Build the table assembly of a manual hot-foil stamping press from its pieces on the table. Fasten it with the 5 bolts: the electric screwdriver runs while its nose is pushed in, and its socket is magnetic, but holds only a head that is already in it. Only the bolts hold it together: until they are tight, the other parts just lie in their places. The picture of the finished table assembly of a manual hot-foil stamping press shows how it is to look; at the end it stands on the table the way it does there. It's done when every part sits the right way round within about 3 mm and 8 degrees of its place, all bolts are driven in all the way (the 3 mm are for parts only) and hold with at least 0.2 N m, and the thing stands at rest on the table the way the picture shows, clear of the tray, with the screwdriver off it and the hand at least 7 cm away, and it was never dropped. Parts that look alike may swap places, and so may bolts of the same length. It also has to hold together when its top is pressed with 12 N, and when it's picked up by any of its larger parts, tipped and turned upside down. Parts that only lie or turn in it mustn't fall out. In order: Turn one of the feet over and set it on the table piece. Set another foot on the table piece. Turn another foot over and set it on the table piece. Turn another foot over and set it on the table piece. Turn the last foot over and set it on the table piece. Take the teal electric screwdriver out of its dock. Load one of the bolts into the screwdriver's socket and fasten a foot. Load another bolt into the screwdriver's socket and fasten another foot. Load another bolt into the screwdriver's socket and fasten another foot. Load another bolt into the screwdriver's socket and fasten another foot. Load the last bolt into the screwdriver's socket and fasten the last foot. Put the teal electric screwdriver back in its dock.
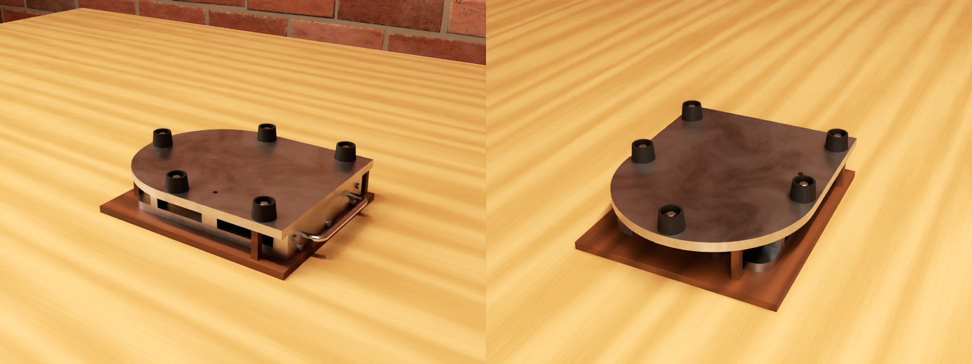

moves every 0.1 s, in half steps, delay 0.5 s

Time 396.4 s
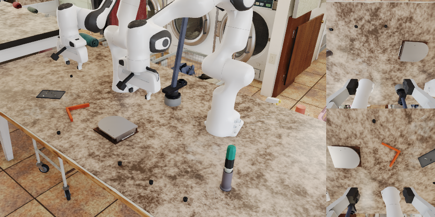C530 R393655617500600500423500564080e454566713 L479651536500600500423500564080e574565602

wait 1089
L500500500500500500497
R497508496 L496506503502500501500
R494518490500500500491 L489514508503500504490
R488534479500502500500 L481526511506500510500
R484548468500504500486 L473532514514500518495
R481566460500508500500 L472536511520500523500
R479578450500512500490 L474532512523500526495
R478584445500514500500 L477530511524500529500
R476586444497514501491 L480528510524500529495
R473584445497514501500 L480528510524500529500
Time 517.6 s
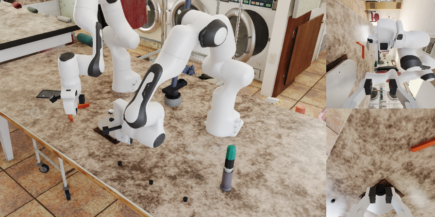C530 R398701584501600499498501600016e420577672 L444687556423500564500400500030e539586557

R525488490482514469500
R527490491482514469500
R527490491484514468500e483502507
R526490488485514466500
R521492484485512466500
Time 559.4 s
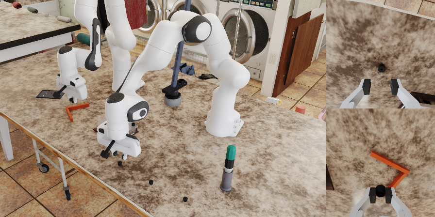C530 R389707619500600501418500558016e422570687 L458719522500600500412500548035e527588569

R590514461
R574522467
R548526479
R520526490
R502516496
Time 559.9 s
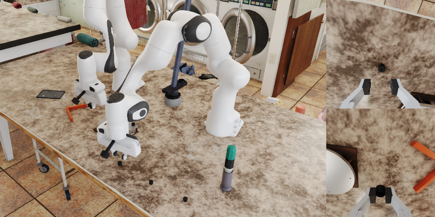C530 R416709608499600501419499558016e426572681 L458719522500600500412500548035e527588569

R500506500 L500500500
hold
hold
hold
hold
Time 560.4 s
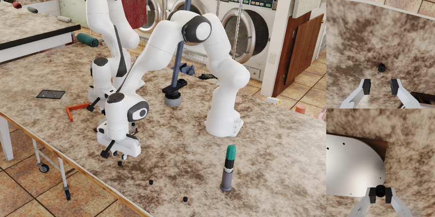C530 R429715602500600500419499558016e424576673 L458719522500600500412500548035e527588569

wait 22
R498504499
R497510496
R496516494
R496516494
R497514496
R498510499
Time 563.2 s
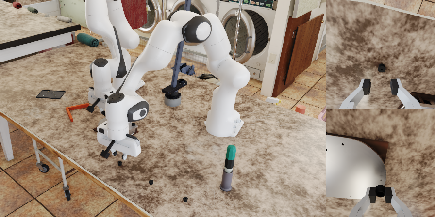C530 R429715602500600500418500558016e424576673 L458719522500600500412500548035e527588569

hold
R500504500
R500502500500500500515
R500500500500500500514
hold
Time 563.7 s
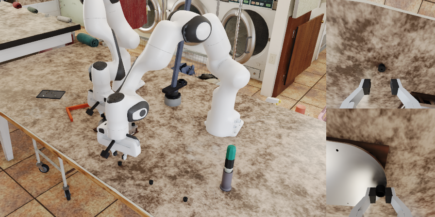C530 R428719601500600500419500558016e422578669 L458719522500600500412500548035e527588569

hold
hold
hold
hold
hold
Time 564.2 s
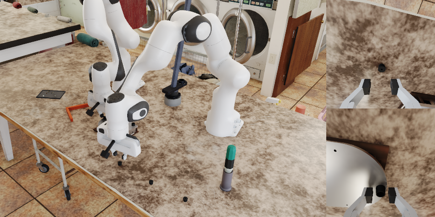C530 R428720601500600500418500558030e422578669 L458719522500600500412500548035e527588569

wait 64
L500502500
L499512502
L500526504
L501538507
L499538506
L498530504
L499518502
L499508502
hold
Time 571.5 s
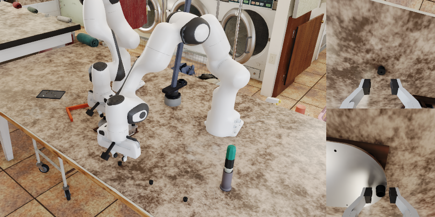C530 R428719601500600500418500558030e422578669 L457724523500600500412500548035e525591568

L500500500
L500500500500500500465
hold
hold
hold
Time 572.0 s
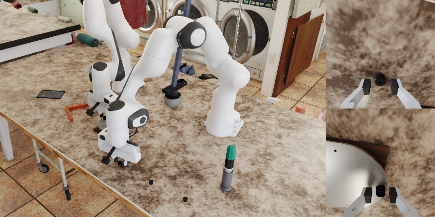C530 R428719601500600500418500558030e422578669 L457728523500600500412500548035e523593567

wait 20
R500492500 L500492500
R500480500 L499480502
R503460490 L498462508503496504500
R506442478500502500500 L498450519507490508500
R509426462500504500500 L496452522514484513500
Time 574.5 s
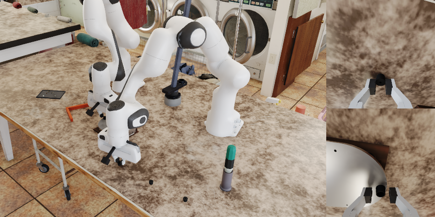C530 R428719601500600500418500558030e422578669 L457728523500600500412500548016e523593567

R514420453501506498500 L496462522518480518500
R514430456495504491500 L497472521522476519500
R511448463486504482500 L497476521523476518500
R508470475481502475500 L497478521524476516500
R506480483478502472500 L499476521525476517500e524486496
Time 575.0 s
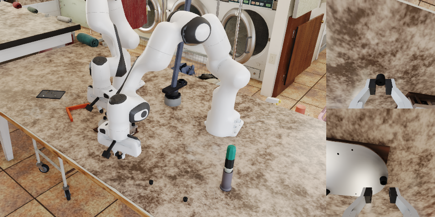C530 R429708597500600500419500559030e426574676 L457719527494600505409492541016e529587569

R503484488478502472500 L497472521525478517500
R502484487477502474500 L496472522525478517500
R503486490477502474500 L496476522526478515500
R503488490478502472500 L497478521527480513500
R503488490478500472500 L497476521530480512500
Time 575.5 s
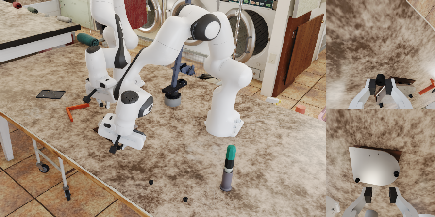C530 R432695588516598487423521560030e429571682 L456712532474594521406471517016e537582566

R503486490478500472500 L499476521530480512500
R503484490478502472500e475502506 L500478524530482512500
R503484488479502470500 L498478523530484512500
R505484489479500470500 L496478522532484511500
R505482489478500472500 L497476521533484509500
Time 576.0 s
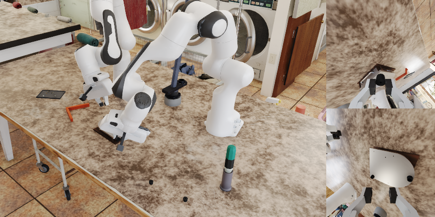C530 R433692585538587469431549554030e428570684 L455705538458584534410458492016e541580566

R504482487478500472500 L499476521533484509500
R504482487479500470500 L498476523533486509500
R505482489479500470500 L499478521533488509500
R506484492478500472500 L499476521535488510500
R507486490478502472500 L499474521536488508500
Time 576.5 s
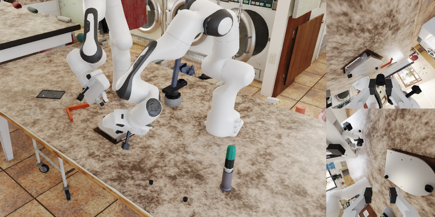C530 R434687582559564451450577539030e420571685 L454699545442566548419456462016e547578565

R505486489477502469500 L499474521536490508500
R505486489477500469500 L499476521534492507500
R505486489478500472500 L499476521536494508500
R509486486479500474500e436544496 L496476522537494507500
R513486482481500475500 L499474521537494507500
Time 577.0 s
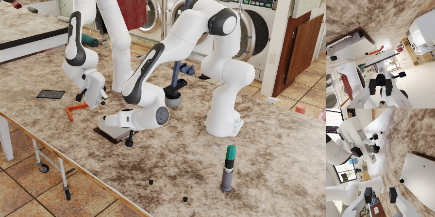C530 R436682579572535440473594522030e408576685 L453692551430544556429465440016e549577564

R518490482488500483500 L498474523537496507500
R519496483 L496472522537498507500
R511498490 L487472532532500507500
R504500497 L480472541526500506500
L479480539518498504500
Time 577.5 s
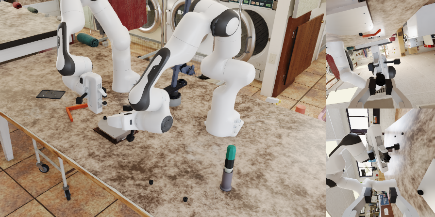C530 R438679576576506436495600504030e395583684 L453686556425523562434481427016e550577562

L481490526
L489498515
R500500500
hold
hold
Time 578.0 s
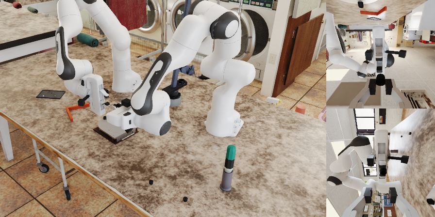C530 R441678573577500436500600500030e390588682 L449678565423500563437500423016e550578561

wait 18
R504500497
R509502495
R516504490
R521504484
R522502482
R518500486
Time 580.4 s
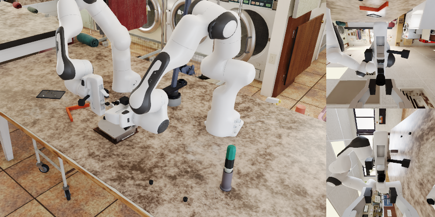C530 R441678573577500436500600500030e390588682 L448678567422500563437500422016e549579561

R511500490500500500500
R510498494
R507500495
hold
hold
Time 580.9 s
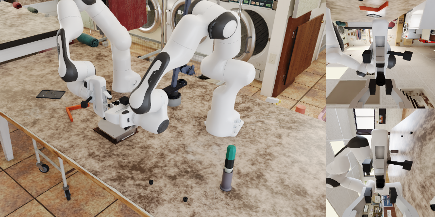C530 R445678569577500436500600500030e390590678 L447678567422500563437500422016e549579561

R500498500500500500470
hold
hold
hold
hold
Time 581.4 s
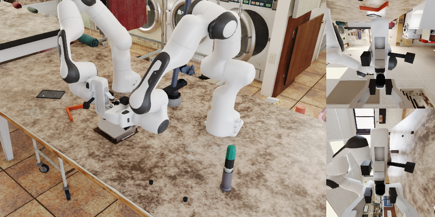C530 R447678568577500436500600500030e390591677 L448678567422500563437500422016e549579561

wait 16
L500500500500500500516
hold
hold
hold
hold
hold
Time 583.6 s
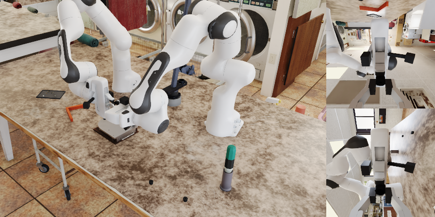C530 R447678568577500436500600500015e390591677 L448678567422499563437500422016e549579561

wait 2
R498502504 L502500496
R490502511 L511500490
R485504517503500504500 L525502476498500499500
R488510521510500511500 L541508460496500498500
R496516522516500519500 L554514444495500493500
R499516520519500525500 L559522428487502485500
R502514514522500528500 L556528425482502478500
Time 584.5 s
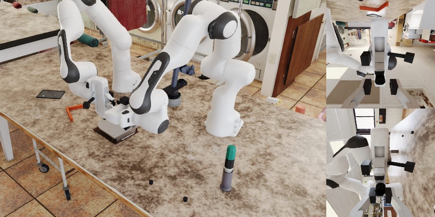C530 R447678568577500436500600500015e390591677 L448678567422499563437500422032e549579561

R504514511523498531500 L553530426477500474500
R503514512523498531500 L552528434475500473500
R503514512522500528500 L552526434474500472500
R503516512522500528500 L553526435473502469500
R501514512521498530500 L553524435473502469500
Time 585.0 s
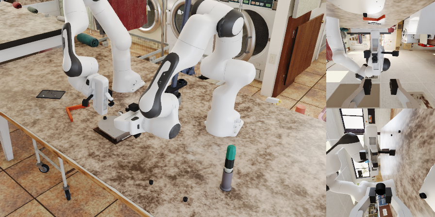C530 R445682574575522437483598514015e401581681 L462682551423513563437500423032e555577560

R501512512521498530500 L552524434474500470500
R503514512521500530500 L553526432474500470500
R501514512524500529500 L553528430473500469500
R503514512524498529500 L555526431472502471500
R503514512521498530500 L554524428474502472504
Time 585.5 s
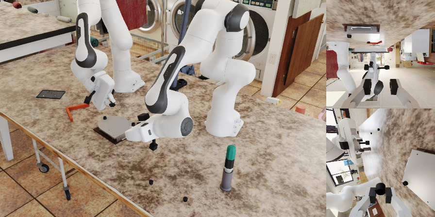C530 R445686577565553446458585533015e415574681 L476689533431546557436499423032e559574564

R503514512519498529500 L552524429474500470500
R503514512522500528500 L551526431473500469500
R505514513522500528500 L552524434473502469497
R505512513522498528500 L553524432474502470500
R505512513522498528500 L553524430474502470500
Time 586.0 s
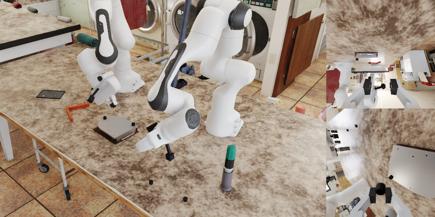C530 R446689580550577460440564547015e424572681 L490696517446571545435498424032e560573564

R506512516520498527500 L553526432473502469500
R507512514520498527500 L554524433473500469500
R504514515522498528500 L555524431474500470500
R505522522523496526500 L557530427475502473500
R510534536516494521500 L553536430478502476500
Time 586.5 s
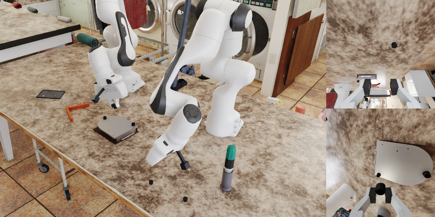C530 R447693584525595480425532558015e432571681 L506703496471592525434499425033e559575561

R520550552508492511500 L550542437484500483500
R524562560503492504500 L537542451489500490500
R521566550500494500500 L522538473e495524469
R513558533 L507526490
R507542517501498498500 L500514496498500499500
